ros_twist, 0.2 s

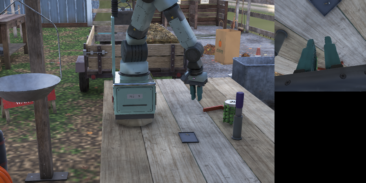R 275 -238 195, 13 17 -98, -82 58 -1, 20. Camera -119 -1804 694, 7 96 -28, 100 -8 0

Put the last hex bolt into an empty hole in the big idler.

twist: {linear: {x: -0.068, y: 0.030, z: -0.092}, angular: {x: -0.12, y: 0.06, z: 1.31}}
gripper: {position: 0.020}
